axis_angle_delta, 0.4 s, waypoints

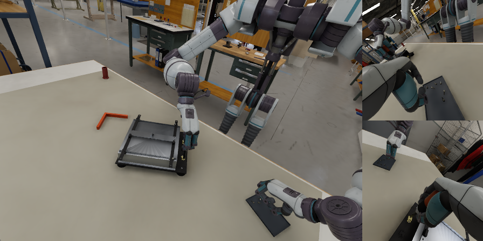R 600 -75 137, 1 1 -100, 70 71 1, 22, tips 21 34 153, 34 78 154, 8 74 154. L 562 290 57, -5 -15 -99, 33 93 -16, 1, tips 24 -43 133, 27 -75 135, 8 -54 93. Base. Camera 1074 167 652, -68 -42 -60, -61 78 15

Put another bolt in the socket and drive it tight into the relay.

right position: 0.1 -0.2 0.0; rotation: 0.98 -0.20 0.00 0.1; gripper: 0.7; thumb: 0.4 2.6 -0.8; index: -0.3 -1.3 -0.4; middle: 0.0 -0.8 -0.4
left position: -0.1 0.0 -0.1; gripper: 0.2; thumb: 0.0 0.0 0.0; index: 0.0 0.0 0.0; middle: 0.0 0.0 0.0
base: 0.0 0.0 0.0
